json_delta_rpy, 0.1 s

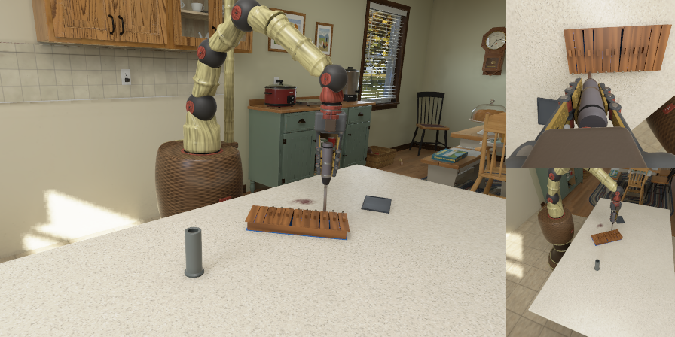R 651 69 178, -1 2 -100, -78 -63 0, 32. Base. Camera 1314 -823 474, -72 63 -27, 65 76 2

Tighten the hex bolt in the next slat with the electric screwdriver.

{"arm": {"position": {"x": -8.6, "y": -7.2, "z": -0.7}, "rotation": {"roll": 2.5, "pitch": -3.1, "yaw": -0.2}, "grip": 0.00}}
